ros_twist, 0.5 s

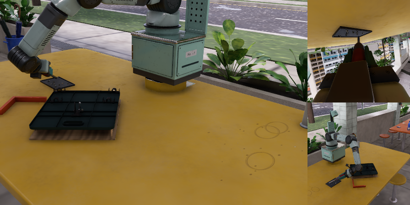R 415 -320 82, -66 -58 -48, 66 -75 0, 35. Camera 1030 854 479, -69 -61 -39, -67 74 2

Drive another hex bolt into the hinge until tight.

twist: {linear: {x: -0.013, y: -0.012, z: -0.003}, angular: {x: 0.00, y: 0.00, z: 0.00}}
gripper: {position: 0.025}
